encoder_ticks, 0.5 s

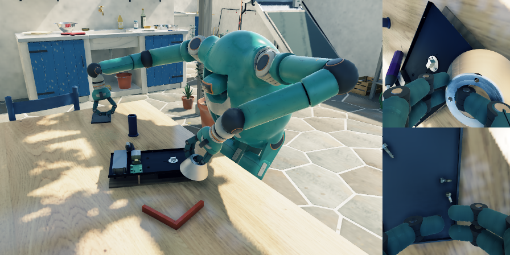R joints 58 71 -35 76 83 -94 -152, 497 -445 24, -14 8 -99, -96 24 16, 4, tips 0 -11 129, 12 10 130, -12 10 130. L joints 50 101 -51 120 -48 36 115, 415 257 99, 18 -66 -73, -23 69 -68, 0, tips 0 9 145, 12 -4 146, -12 -7 146. Torso joints 422. Base. Camera 892 1031 590, -48 -78 -39, -86 52 1
2705,2856,1651,2915,2987,983,316,4,0,-11,129,12,10,130,-12,10,130,2621,3195,1466,3409,1500,2461,3356,0,0,9,145,12,-4,146,-12,-7,146,422,0,0,2048

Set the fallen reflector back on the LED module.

2707,2858,1652,2917,2989,979,317,4,0,-11,129,12,9,130,-12,9,131,2633,3212,1483,3415,1520,2483,3353,0,0,4,143,12,3,143,-12,-5,146,422,0,0,2048
